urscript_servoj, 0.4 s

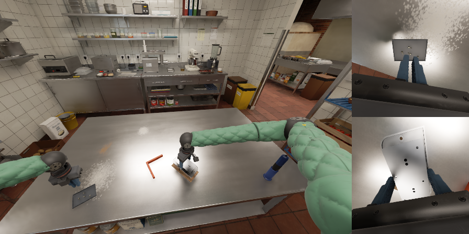R joints 74 45 -102 120 67 -76 -141, 596 -130 842, 1 1 -100, -65 76 0, 71. L joints 90 83 -119 124 73 -66 58, 522 486 867, 0 0 -100, 23 -97 0, 8. Torso joints 757. Camera 149 -8 1533, 81 -11 -58, -13 -99 0
servoj([1.2889, 0.7855, -1.7738, 2.0924, 1.1729, -1.3184, -2.4641]) # right
rq_move(90) # right
servoj([1.5745, 1.4562, -2.0756, 2.1672, 1.2678, -1.1532, 1.0082]) # left
rq_move(235) # left
set_torso([0.757])

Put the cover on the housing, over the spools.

servoj([1.2857, 0.7851, -1.7750, 2.0909, 1.1693, -1.3165, -2.4636]) # right
rq_move(113) # right
rq_move(234) # left
